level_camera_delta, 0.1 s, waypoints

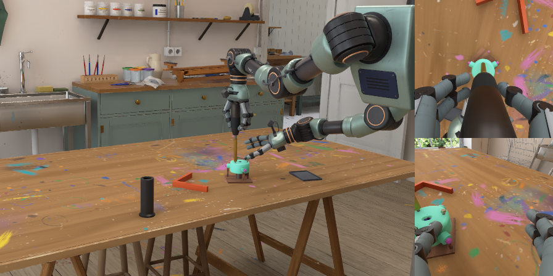R 170 465 1958, -90 41 14, 9 -13 99, 120, tips 0 -69 145, 12 68 147, -12 68 147. L 113 347 1849, 0 100 0, -71 0 71, 38, tips 0 28 146, 12 -27 147, -12 -26 146. Base. Camera 553, 1 21 98, 100 -3 0

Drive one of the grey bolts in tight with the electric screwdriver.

R500500500500499500501t500500501i500500500m500500500 L501501501500500500506t500503500i500499500m500496500 B500500500
